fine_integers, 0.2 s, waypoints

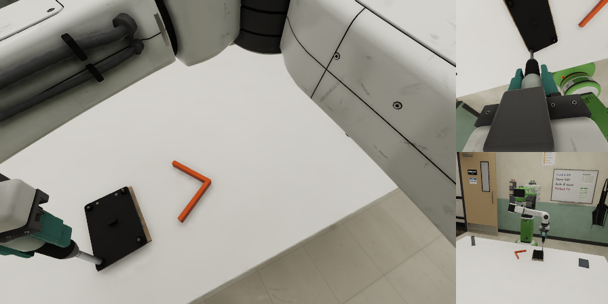R 697 375 191, 1 0 -100, -13 -99 0, 37. Base. Head -25 52. Camera 510 163 507, 56 -26 -79, -42 -91 0
69736,37457,19130,-31335,2020,-113,3700,0,0,0,-4361,9072

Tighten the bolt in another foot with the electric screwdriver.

70068,35464,20839,-31341,2026,-99,0,1,6,2,-4351,9080
